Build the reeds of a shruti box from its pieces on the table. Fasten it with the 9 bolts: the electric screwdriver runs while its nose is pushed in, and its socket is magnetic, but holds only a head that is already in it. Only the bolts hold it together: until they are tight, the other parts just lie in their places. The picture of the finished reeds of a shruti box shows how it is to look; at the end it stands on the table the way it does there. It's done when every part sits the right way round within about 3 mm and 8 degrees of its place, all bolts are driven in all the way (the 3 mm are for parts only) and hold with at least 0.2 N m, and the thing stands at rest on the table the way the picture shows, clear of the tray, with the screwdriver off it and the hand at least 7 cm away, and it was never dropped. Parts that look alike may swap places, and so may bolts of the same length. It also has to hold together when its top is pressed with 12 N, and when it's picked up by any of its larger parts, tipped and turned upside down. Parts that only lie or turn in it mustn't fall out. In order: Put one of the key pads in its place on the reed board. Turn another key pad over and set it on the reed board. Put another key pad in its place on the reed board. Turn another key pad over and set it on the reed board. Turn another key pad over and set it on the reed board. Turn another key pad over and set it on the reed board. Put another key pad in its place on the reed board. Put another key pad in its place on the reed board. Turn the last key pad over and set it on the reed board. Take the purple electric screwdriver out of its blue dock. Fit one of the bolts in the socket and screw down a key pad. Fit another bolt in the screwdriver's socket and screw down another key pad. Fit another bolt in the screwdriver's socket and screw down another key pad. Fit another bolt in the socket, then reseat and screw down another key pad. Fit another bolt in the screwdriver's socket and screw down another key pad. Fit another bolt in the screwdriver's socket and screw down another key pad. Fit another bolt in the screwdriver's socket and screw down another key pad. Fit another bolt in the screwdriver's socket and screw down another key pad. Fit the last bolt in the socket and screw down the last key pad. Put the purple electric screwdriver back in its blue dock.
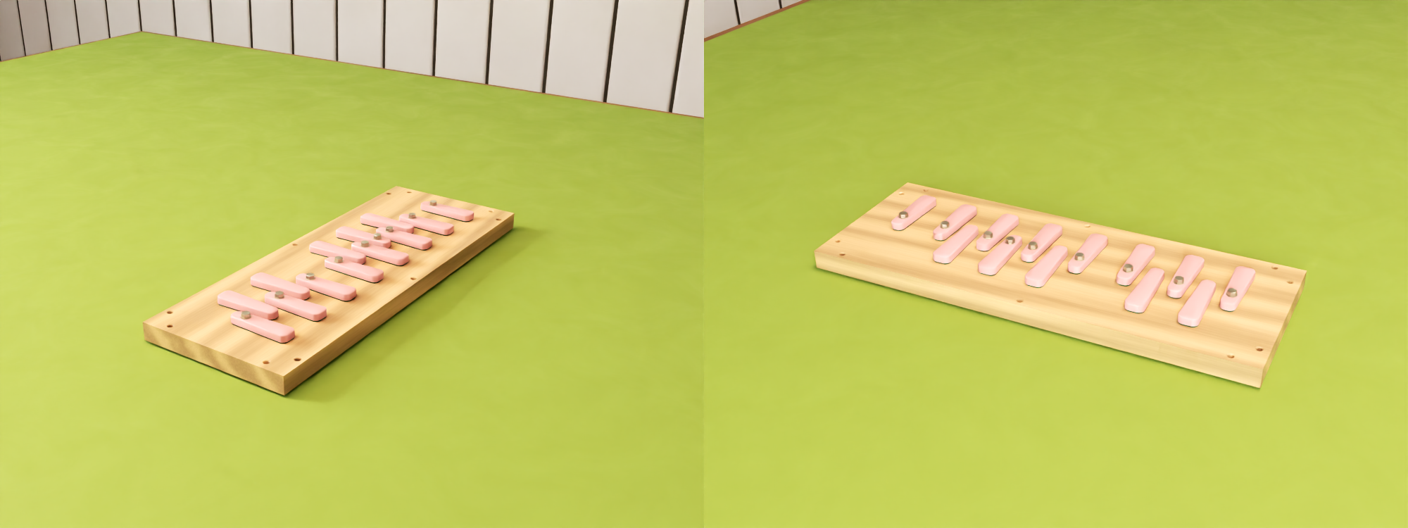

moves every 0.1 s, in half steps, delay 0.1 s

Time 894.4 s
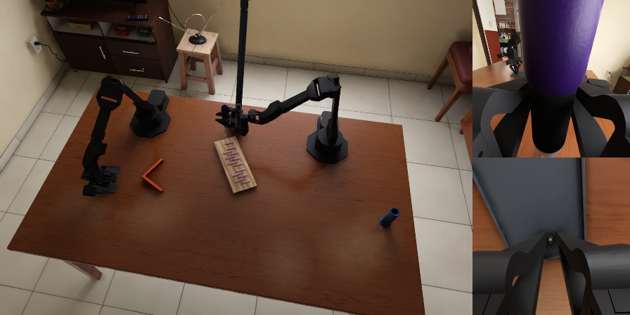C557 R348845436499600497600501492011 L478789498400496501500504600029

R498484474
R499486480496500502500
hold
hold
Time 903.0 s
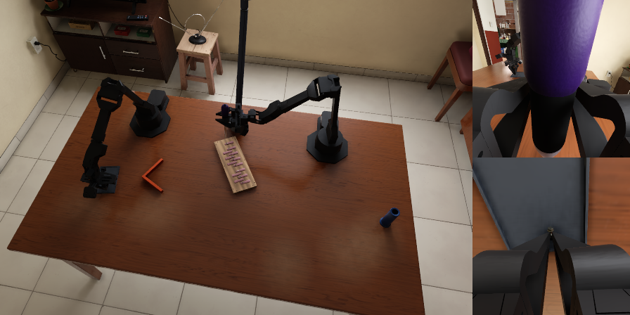C557 R348846434498600494600502495002 L478788498400496501500504600029

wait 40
R489474495495500504500 L494452491500498514500
R487444487491500503500 L480454479500496517500
R499416480489504502500 L462448457500492524500
R520388475488510496500 L442444429500486532500
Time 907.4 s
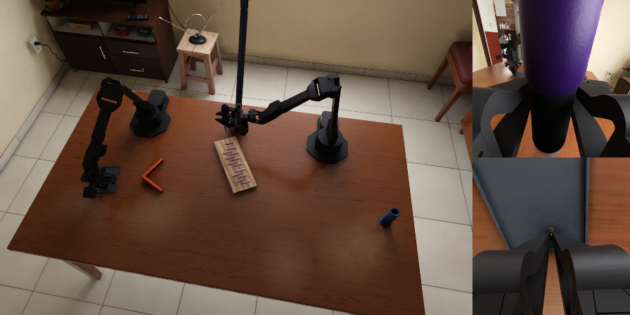C557 R348845434498600495600502495002 L477787497400493500500504600029

R559400470490522486500 L432436402499480540500
R604440469497532473500 L425432383497478547500
R639472467501540467500 L430432369496476551500
R652484466506546463500 L441436360493474553500
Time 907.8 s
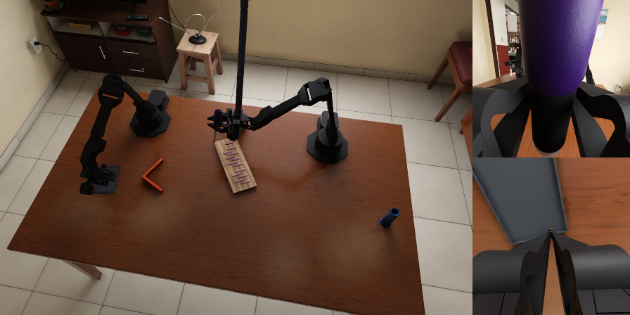C557 R357836432506600495598493481002 L467784483403478491490504599029

R654486470509548462500 L454440355491474555500
R652486476514548461500 L469446355490474554500
R653482482519546462500 L482452364489478551500
R654480487522546461500 L493458379488480545500
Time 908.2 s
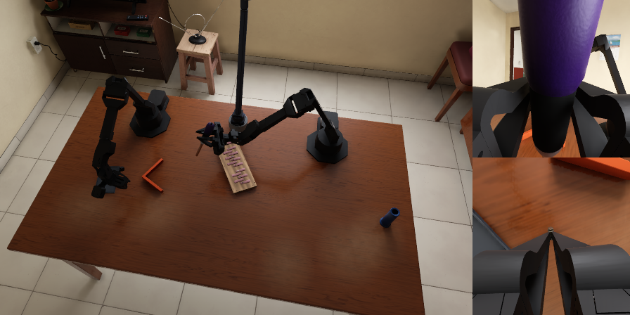C557 R380836429525597498585477453002 L459781461413455480476503597029

R656478496526544462500 L502462405488484538500
R655476504529544464500 L506462431491488530500
R655474512534542465500 L507462458493492524500
R654470516538542466500 L507460476494496520500
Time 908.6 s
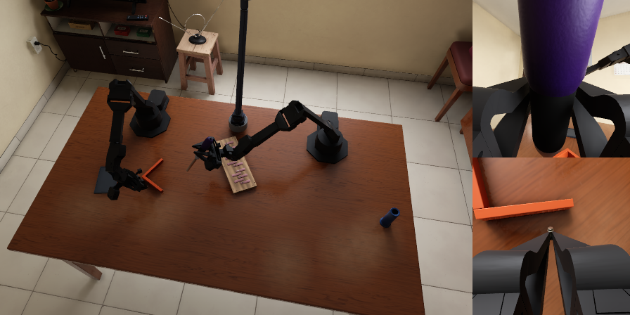C557 R404835430544590505564472429002 L458782446422442475467503594029

R652470522542540468500
R647468526545538470500
R634466527543532473500
R614462525537524477500
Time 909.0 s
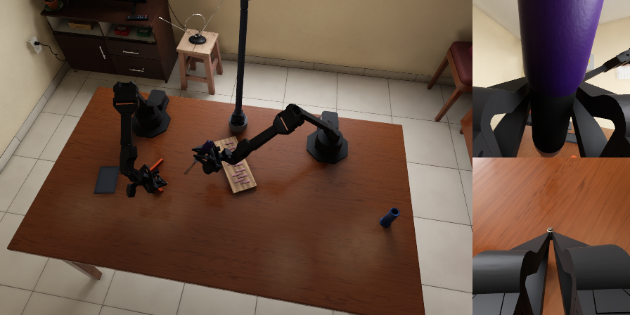C557 R427832434560579513541484410002 L458782444424440475466503594029

R587454518524516483500 L506458495
R558442508508510488500
R537440499
R523442494
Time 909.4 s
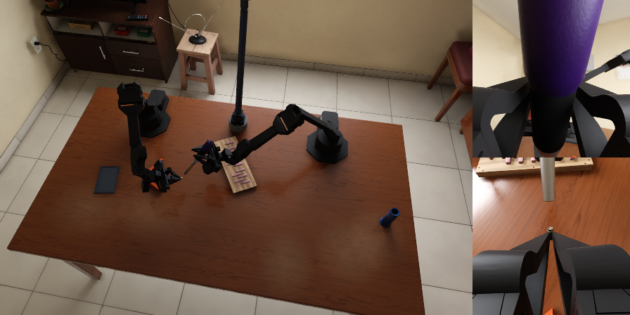C557 R439829438567571520532496405002 L458782444424440475466503594029

R517446492
hold
hold
hold
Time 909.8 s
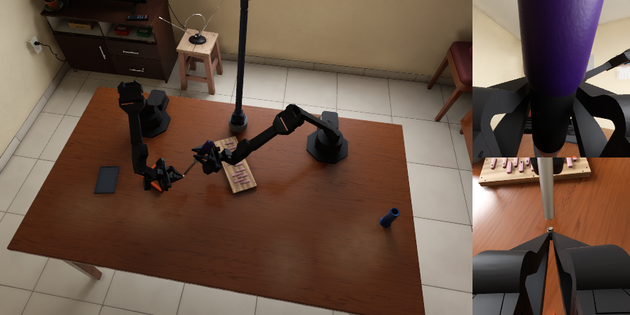C557 R441827439568571519531496405002 L458782444424440475466503594029

hold
hold
L507456497
L508452498
L509450501
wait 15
R510462492
R512460494
R513456495
R516452494
R518450495
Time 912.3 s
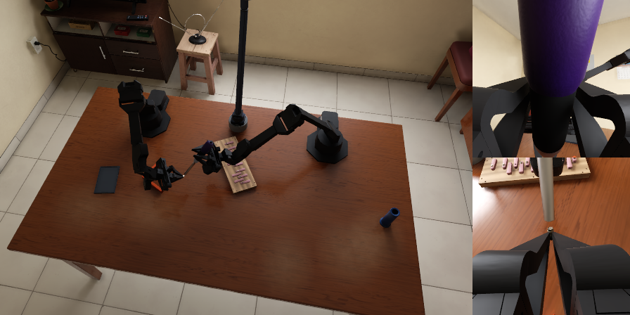C557 R441826439568571519531496405002 L458782444424440475466503594029

R516452494
R513454495
R512456494
R512456494
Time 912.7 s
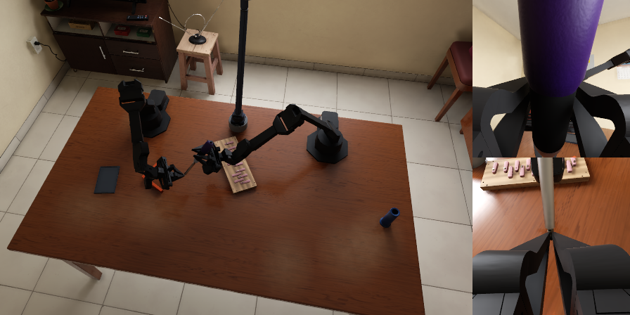C557 R442825439568571519531496405002 L458782444424440475466503594029

R513456495
R513454495
hold
R513454495
L509450501
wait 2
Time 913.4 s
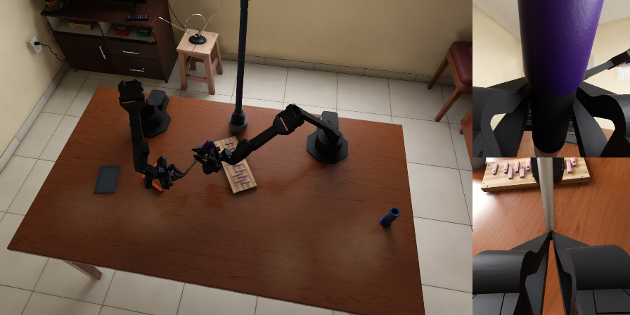C557 R442824439568571519530497405002 L458782444425439475466503594029

hold
hold
hold
hold
hold
hold
hold
hold
hold
hold
R512456494
R507456493
R506458492
R504458491
R502458489
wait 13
R508458491490500493500 L507456500
R515454493490498493500 L506462502497500508500
R524448497490498490500 L504470501498500506500
R538440502491496489500 L503478499499500504500
R544436506 L500486500499500502500
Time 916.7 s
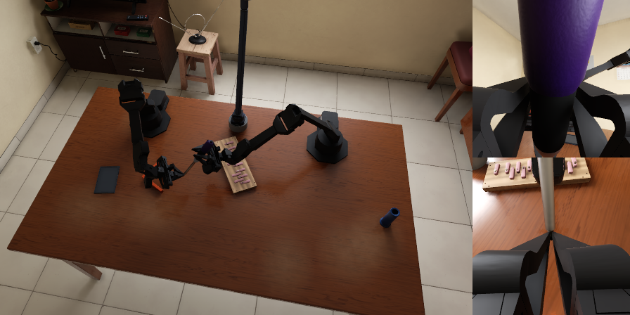C557 R442824439568571520531497405002 L458782444425439475466503594029

R552432509490494486500 L498490499500500500500
R554432510 L498492499
R553434512
R551436511
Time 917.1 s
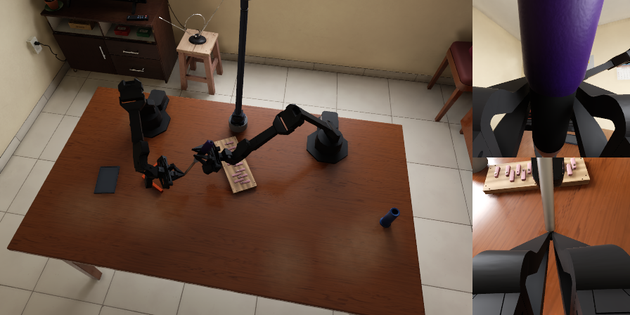C557 R443823440568570520531497405002 L458782444425439475466503594029

hold
R546438510488494489490
L499492502500500500500
hold
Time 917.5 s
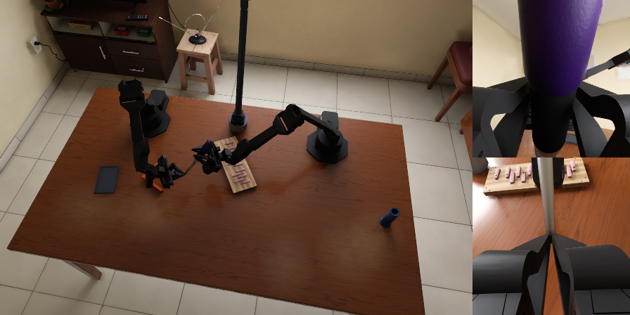C557 R444823440569570520530497405001 L458782444425439475466503594029

R544442511490494490504
hold
hold
hold
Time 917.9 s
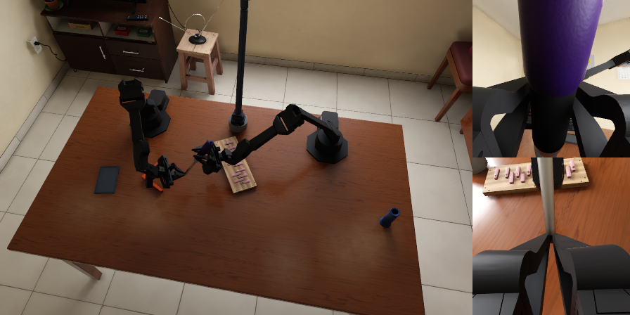C557 R444823439569570519530497405002 L458782444425440474466503594029

R544442511491492489504
L498490503
hold
R544442511
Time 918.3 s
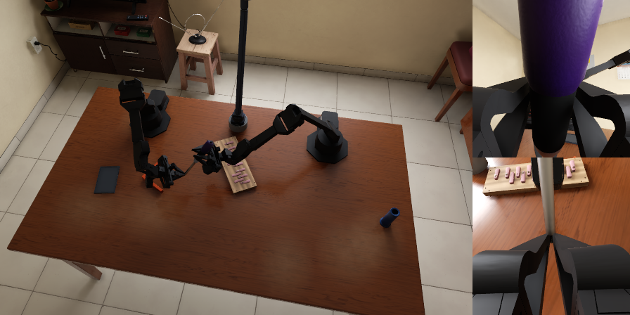C557 R444823440569570520530497405003 L458782444425440474466503594029

hold
hold
R539446507490494490500 L501484503499500502500
R528452505490494493500 L503474502498500503500
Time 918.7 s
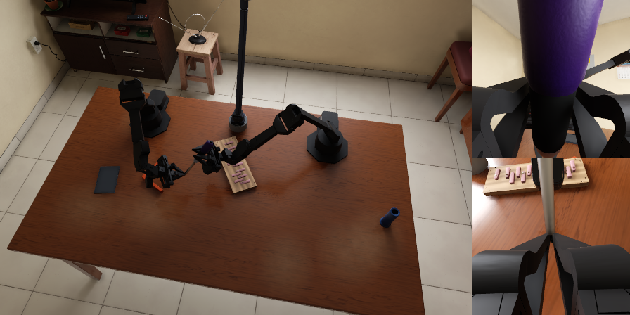C557 R444823440569570520530497405003 L458782444425440474466503594029

R519458501489496495500 L505464503497500508500
R511464498489498498500 L508456503496500509500
R507466497489498498500 L509452504
L508452503496500509500
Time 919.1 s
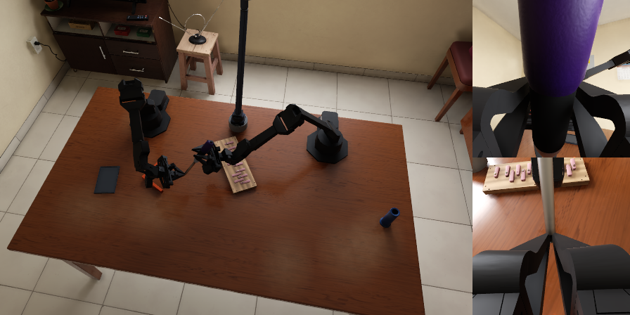C557 R443823439568571519531497405002 L458782444425439474466503594029

hold
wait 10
R507466497491498499514
R507466497491498499511
hold
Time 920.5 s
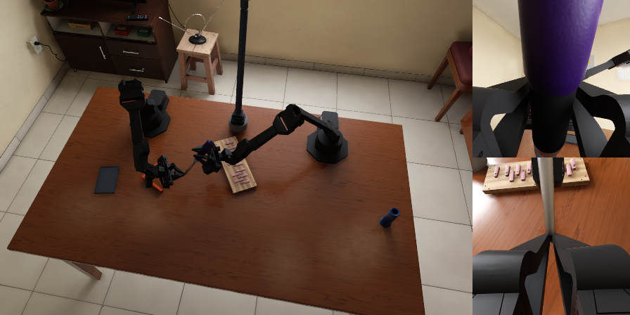C557 R443823440568571519531497405011 L458782444425439475466503594029

hold
R509466497
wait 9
R503474495492500497500 L512446504
R493496493495500497500 L519432508496500512500
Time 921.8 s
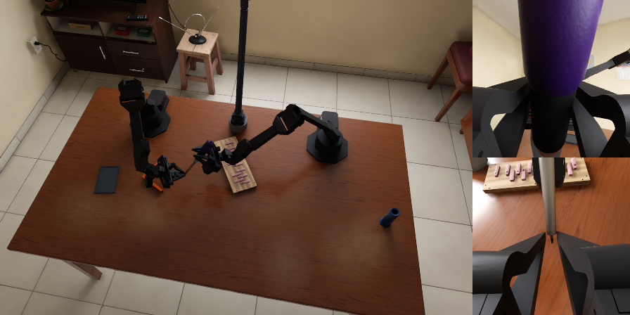C557 R443823440567571520531497405013 L458782444425439475466503594029

R495512494496502499503 L525420517497502508500
R515516506496504502500 L528410534499504502500
R545514526498508506497 L529406554502508494500
R584510551498508511500 L530420576504512483500
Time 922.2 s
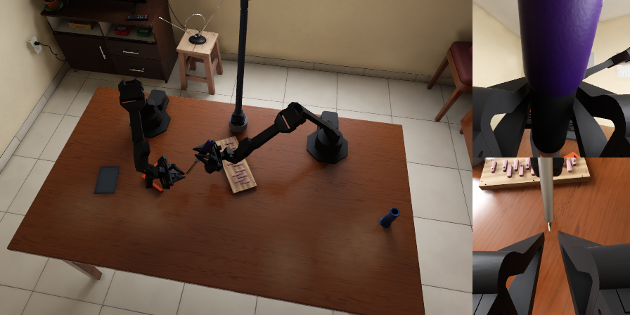C557 R444827440567572517529497404013 L460780446421444474467503594029

R614502574496508512495 L534438591507516476500
R627492587493508510500 L544454598508518471500
R621490593492510509500 L557464597507518468500
R610490598492512509500 L568476595507516468500
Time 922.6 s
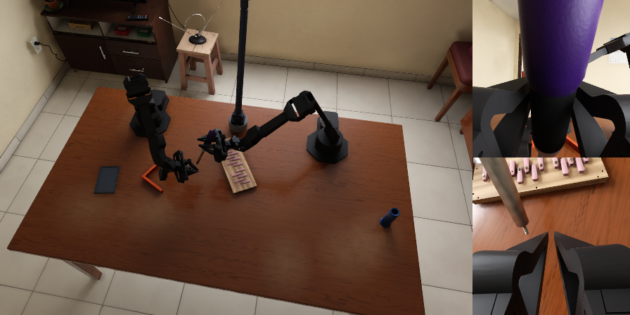C557 R461831453561577515524500403006 L464781460410463479476504597029

R601488604491514506500 L577484589505514467500
R593490612489512505500 L583492584505514467500
R584490618489512502497 L582498576505514472500
R574488621488512499500 L572500562503510478500
